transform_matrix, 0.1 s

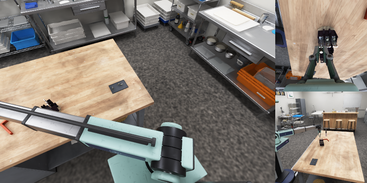R 634 638 167, 7 -19 -98, 94 35 0, 10. Base. Camera 20 138 899, 52 -25 -82, -44 -90 0
matrix: -0.343 0.936 0.073 0.634 0.916 0.351 -0.195 0.638 -0.208 0.000 -0.978 0.167; gripper: 0.010
base: 0.000 0.000 0.000

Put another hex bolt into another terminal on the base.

matrix: -0.343 0.936 0.074 0.633 0.916 0.351 -0.193 0.640 -0.207 0.001 -0.978 0.134; gripper: 0.000
